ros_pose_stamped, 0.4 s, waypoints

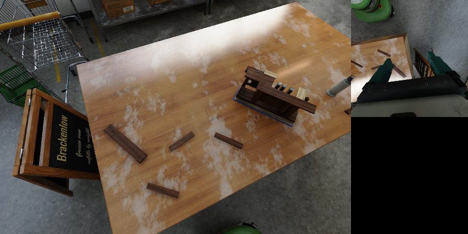R 440 474 423, 1 0 -100, -2 100 0, 94. Base. Head -24 62. Camera 501 169 718, 43 -19 -88, -41 -91 0
pose: {position: {x: 0.4402, y: 0.4741, z: 0.4231}, orientation: {x: -0.008, y: 1.000, z: 0.001, w: 0.005}}
gripper: {position: 0.0940}
base: {forward: 0.0000, left: 0.0000, turn_left: 0.000}
head: {pan: -0.419, tilt: 1.081}

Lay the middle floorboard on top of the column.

pose: {position: {x: 0.4842, y: 0.4876, z: 0.3547}, orientation: {x: 0.155, y: 0.985, z: 0.070, w: -0.027}}
base: {forward: 0.0001, left: 0.0003, turn_left: 0.000}
